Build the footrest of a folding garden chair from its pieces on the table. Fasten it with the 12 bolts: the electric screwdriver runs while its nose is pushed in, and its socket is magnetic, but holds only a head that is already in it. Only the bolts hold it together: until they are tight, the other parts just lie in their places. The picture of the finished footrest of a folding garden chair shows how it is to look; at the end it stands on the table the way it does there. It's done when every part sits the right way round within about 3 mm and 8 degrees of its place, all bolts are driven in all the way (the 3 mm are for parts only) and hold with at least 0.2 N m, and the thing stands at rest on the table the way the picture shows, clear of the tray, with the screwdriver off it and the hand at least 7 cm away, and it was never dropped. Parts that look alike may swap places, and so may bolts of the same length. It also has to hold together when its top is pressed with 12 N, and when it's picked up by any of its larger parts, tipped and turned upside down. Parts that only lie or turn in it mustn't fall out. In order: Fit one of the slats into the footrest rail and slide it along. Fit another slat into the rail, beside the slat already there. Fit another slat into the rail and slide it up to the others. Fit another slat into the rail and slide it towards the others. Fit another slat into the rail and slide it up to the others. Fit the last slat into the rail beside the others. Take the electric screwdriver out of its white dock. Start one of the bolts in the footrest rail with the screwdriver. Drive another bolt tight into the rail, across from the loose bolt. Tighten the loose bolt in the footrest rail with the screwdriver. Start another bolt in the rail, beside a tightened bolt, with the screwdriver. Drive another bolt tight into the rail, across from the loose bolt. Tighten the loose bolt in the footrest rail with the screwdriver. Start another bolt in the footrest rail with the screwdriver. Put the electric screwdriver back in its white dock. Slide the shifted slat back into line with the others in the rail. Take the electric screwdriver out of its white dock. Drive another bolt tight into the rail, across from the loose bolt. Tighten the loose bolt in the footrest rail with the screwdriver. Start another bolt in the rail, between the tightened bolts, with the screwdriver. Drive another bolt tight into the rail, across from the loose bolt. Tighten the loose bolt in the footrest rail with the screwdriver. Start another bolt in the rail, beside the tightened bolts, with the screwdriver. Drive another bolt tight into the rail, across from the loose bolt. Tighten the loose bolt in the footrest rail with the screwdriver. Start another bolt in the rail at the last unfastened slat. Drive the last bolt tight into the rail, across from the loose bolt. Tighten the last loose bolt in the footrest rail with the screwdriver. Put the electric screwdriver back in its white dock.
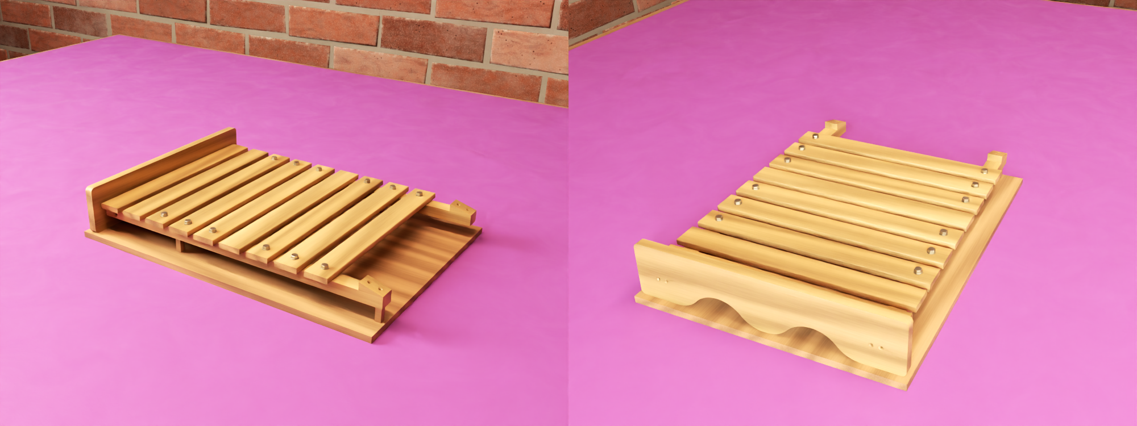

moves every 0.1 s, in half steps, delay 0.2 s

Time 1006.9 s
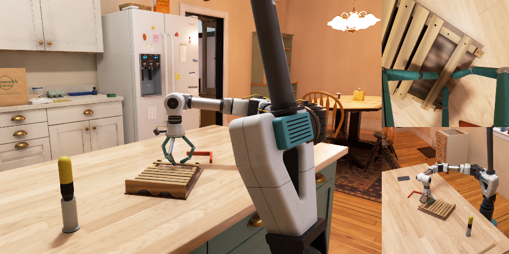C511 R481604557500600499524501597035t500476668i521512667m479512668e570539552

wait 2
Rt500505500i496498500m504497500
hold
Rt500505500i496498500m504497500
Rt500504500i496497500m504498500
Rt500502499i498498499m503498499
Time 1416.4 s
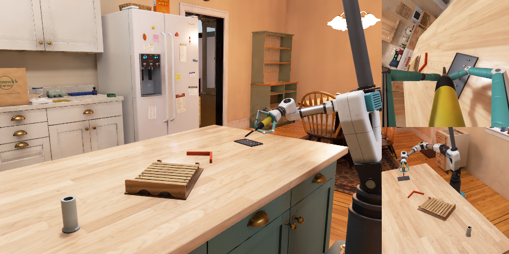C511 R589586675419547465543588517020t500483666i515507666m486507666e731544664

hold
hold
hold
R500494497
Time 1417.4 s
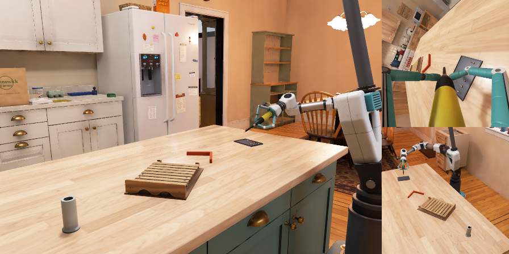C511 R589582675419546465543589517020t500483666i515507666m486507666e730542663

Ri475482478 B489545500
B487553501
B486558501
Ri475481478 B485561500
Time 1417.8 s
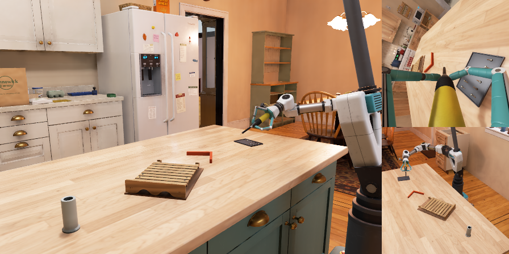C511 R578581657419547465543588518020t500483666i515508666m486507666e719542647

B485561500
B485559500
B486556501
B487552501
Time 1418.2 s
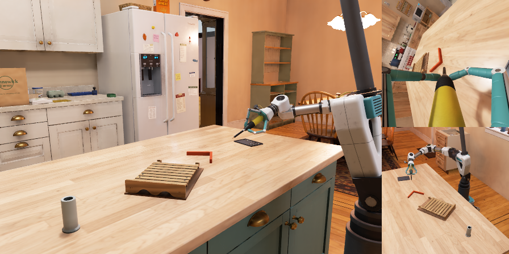C511 R566581636419547465543588518020t500483666i515507666m486507666e710542629

B490545500
B492535500
B495522500
B498508500
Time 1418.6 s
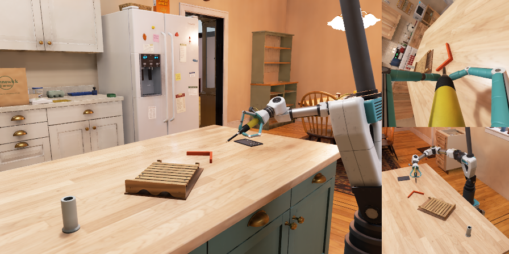C511 R554581616419547465543588518020t500483666i515507666m486507666e696543606

hold
hold
hold
hold
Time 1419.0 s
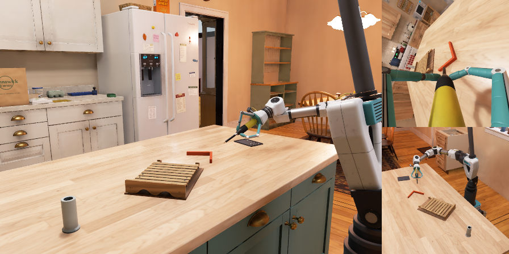C511 R555582616419546465543589517020t500483666i515507666m486507666e696543605

hold
hold
hold
hold
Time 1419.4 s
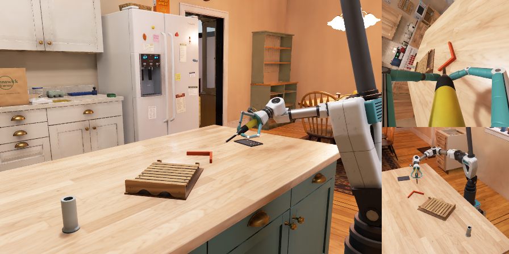C511 R553581614419547464543588518020t500483666i515507666m486507666e695542605

hold
hold
hold
Rm518489486
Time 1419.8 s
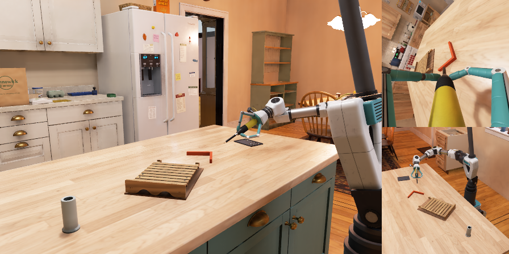C511 R555582616419546465543589517020t500483666i515507666m486507666e696543605

R491492486 B500500500
hold
hold
R510500510
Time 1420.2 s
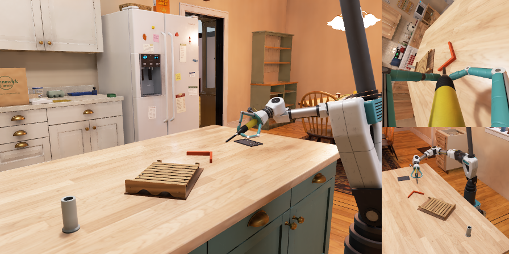C511 R553581614419547465543588518020t500483666i515507666m486507666e695542605

hold
hold
hold
hold
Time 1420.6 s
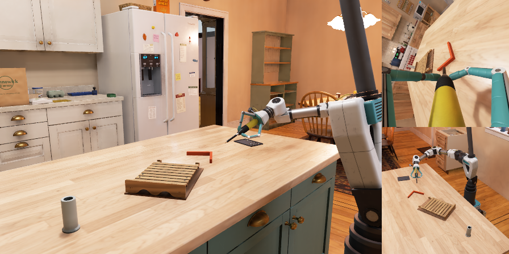C511 R556582617419546465543589517020t500483666i515507666m486507666e697543605

hold
hold
hold
hold
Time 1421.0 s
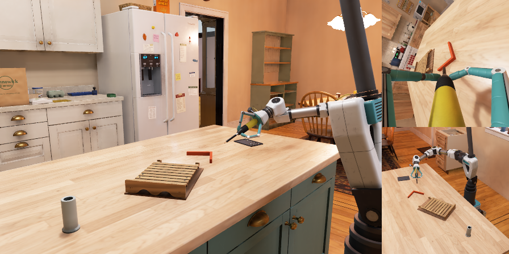C511 R554581615419547465543588518020t500483666i515507666m486507666e696542605

hold
hold
hold
hold
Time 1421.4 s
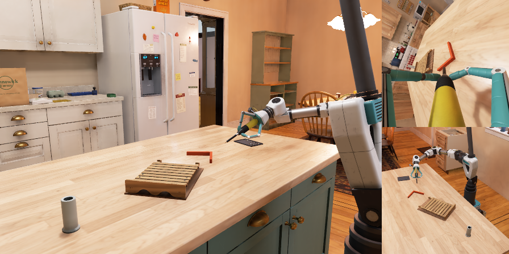C511 R555582616419546465543589517020t500483666i515507666m486507666e696543605

hold
hold
hold
hold
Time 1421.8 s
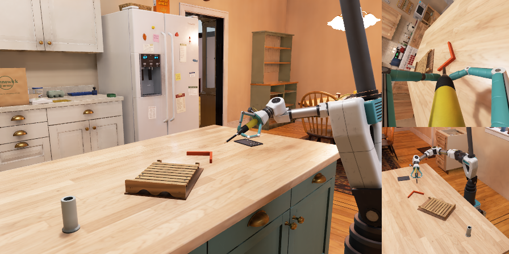C511 R554582616419547465543588518020t500483666i515507666m486507666e696542605

hold
hold
hold
hold
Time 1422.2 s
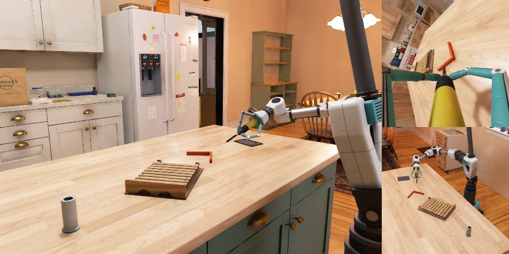C511 R555582616419547465543589517020t500483666i515507666m486507666e696543605

hold
hold
hold
hold
hold
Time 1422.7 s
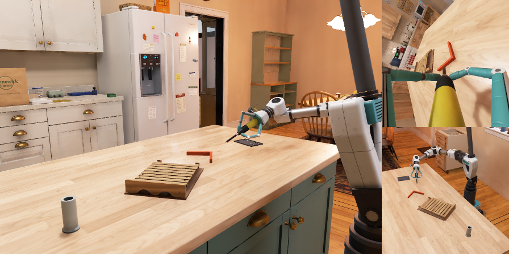C511 R555582616419547465543588517020t500483666i515507666m486507666e696543605

hold
hold
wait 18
R497490490503500495500
R488476473510500490500
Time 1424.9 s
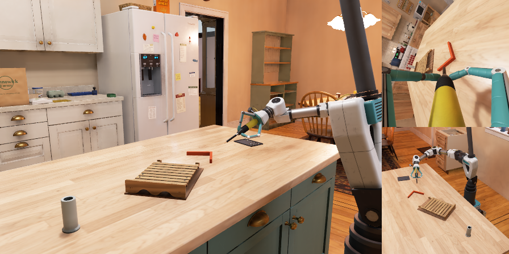C511 R555582616419547465543588517020t500483666i515507666m486507666e696543605

R474462449517500483500
R457452424522500477500
R445450403525498471500
R438454393527498470500
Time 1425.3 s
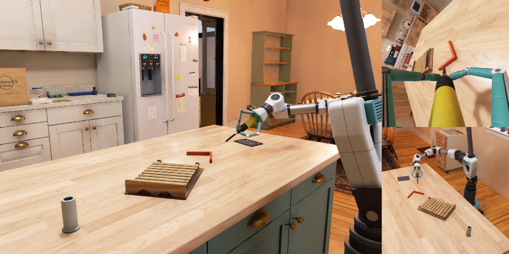C511 R552579611422553467548585522020t500483666i515507666m486507666e695540606

R435462387525496471500e404432522
R435468387524496472500
R434472389521496472500
R433476391520496473500e373428504
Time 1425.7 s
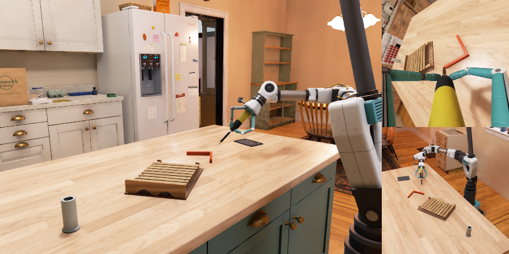C511 R542573594432569475560572534020t500483666i515507666m486507666e683531609

R432478393518494475500
R433480392518492475500i475481477e362428484
R432482387518492475500
R430486387516492476500
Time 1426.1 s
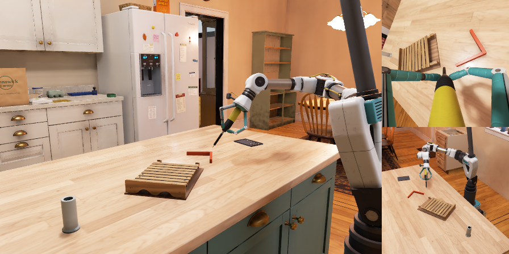C511 R532571577444580481569558544020t500483666i515507666m486507666e662518611

R430486387515492474500e351438449
R432490387515490474500
R432494390517488473500
R429496390517488473500
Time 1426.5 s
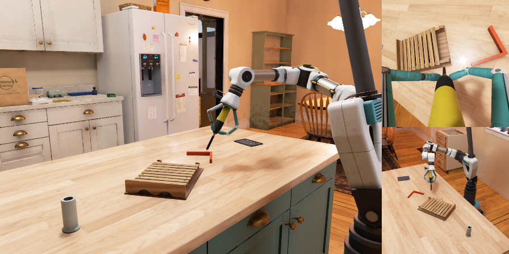C511 R519570556459590487574541553020t500483666i515507666m486507666e630504602

R430496387517486473500
R430500384515486472500e353482383
R428504385516484469500
R429510390517482468500
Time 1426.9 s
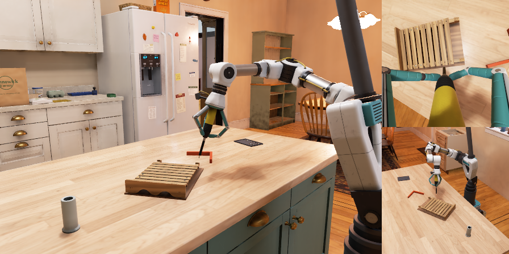C511 R508570539475597493575524562020t500483666i515507666m486507666e605499585

R437516402517482468500
R448520428514484473500
R466514453509488480500
R485504476
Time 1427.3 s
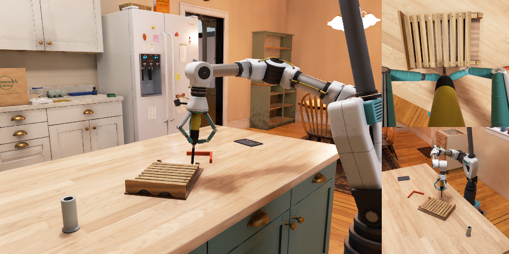C511 R498574523495600500571503571020t500483666i515507666m486507665e583501561

hold
R503496500
hold
hold
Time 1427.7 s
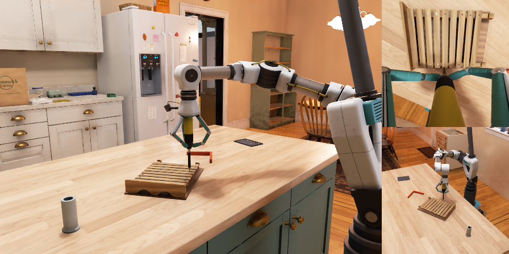C511 R497575520500600502569498573020t500483666i515507666m486507665e579503555

hold
hold
hold
hold
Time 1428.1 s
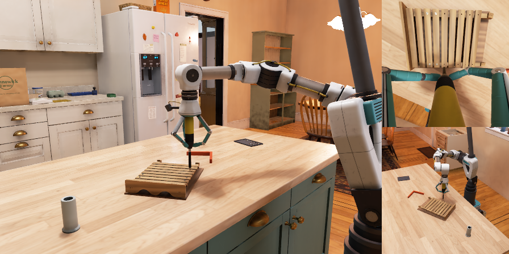C511 R497575520499600502569499573020t500483666i515507666m486507665e579503555

hold
hold
hold
hold
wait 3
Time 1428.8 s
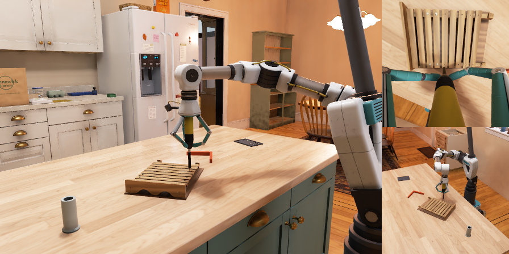C511 R497575520499600502569499573020t500483666i515507666m486507665e579502555

hold
hold
hold
Ri475482478
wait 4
